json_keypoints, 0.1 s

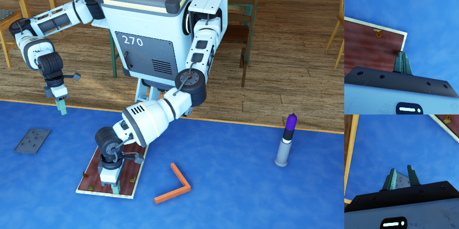R 399 -230 121, 0 1 -100, 50 87 1, 31. L 608 151 39, 0 0 -100, 96 29 0, 0. Base. Camera 1200 628 878, -74 -34 -59, -42 91 0
{"right": {"points": [398.6, -230.8, 241.3, 386.0, -252.0, 121.1, 411.2, -208.1, 121.4]}, "left": {"points": [607.6, 151.0, 158.6, 617.1, 154.0, 38.6, 598.0, 148.2, 38.6]}, "base": [0.0, 0.0, 0.000]}

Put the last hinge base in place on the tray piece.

{"right": {"points": [398.8, -230.7, 241.1, 386.1, -251.9, 121.0, 411.3, -208.0, 121.2]}, "left": {"points": [606.9, 153.5, 156.6, 616.4, 156.5, 36.6, 597.3, 150.7, 36.6]}}
